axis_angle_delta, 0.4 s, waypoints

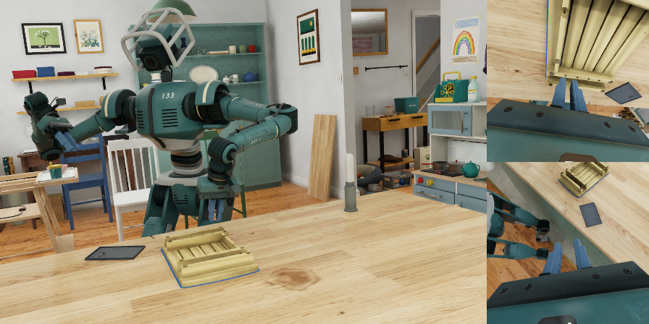R 375 -173 303, 0 64 -77, 97 17 15, 24. L 418 368 101, -18 -29 -94, 68 -73 9, 10. Base. Camera 1469 937 447, -90 -40 -16, -39 92 -8

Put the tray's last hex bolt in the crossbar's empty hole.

right position: 0.0 0.0 0.0
left position: 1.8 -9.0 0.6; rotation: 0.30 -0.92 -0.25 24.5
base: 0.0 0.0 0.0
